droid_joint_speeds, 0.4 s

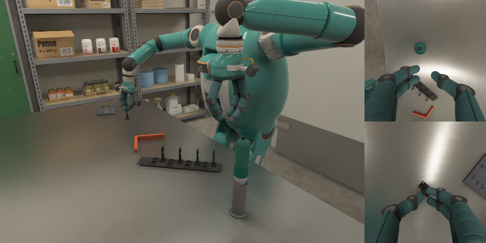R joints 32 83 -38 113 71 -73 111, 391 -414 819, 11 -5 -99, 30 -95 9, 3, tips 0 -10 144, 12 10 145, -12 10 145. L joints 69 93 -47 100 -80 97 26, 425 433 1041, 0 0 -100, 100 0 0, 22, tips 0 20 145, 12 -19 147, -12 -18 146. Torso joints 474. Base. Camera 835 908 1259, -48 -80 -36, -86 52 -2

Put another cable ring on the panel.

[0.00, 0.00, 0.00, 0.00, 0.00, 0.00, 0.00, 1.00, 0.000, 0.002, 0.000, 0.000, -0.003, 0.000, 0.000, -0.003, 0.000, 0.00, 0.00, 0.00, 0.00, 0.00, 0.00, 0.00, 0.83, 0.000, 0.000, 0.000, 0.000, 0.000, 0.000, 0.000, 0.000, 0.000, 0.000, 0.000, 0.000, 0.000]
